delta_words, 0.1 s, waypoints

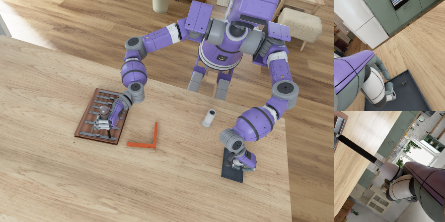R -203 734 447, -97 5 -22, 22 4 -97, 0, tips 35 64 102, 20 38 68, 6 37 67, -10 34 62. L 444 879 347, 5 100 -1, -98 5 21, 1, tips 17 -35 107, 19 -59 108, 6 -44 74, -10 -40 66. Base. Camera 902, 11 81 58, 99 -13 0

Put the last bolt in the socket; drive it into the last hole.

R right 0 tipaway 0t499500500i501508489m500507492r499508494 L left 4 down 5 near 9 tipnear 1 tipright 1 close 1t500500500i500500500m500500500r500500500 B500500500
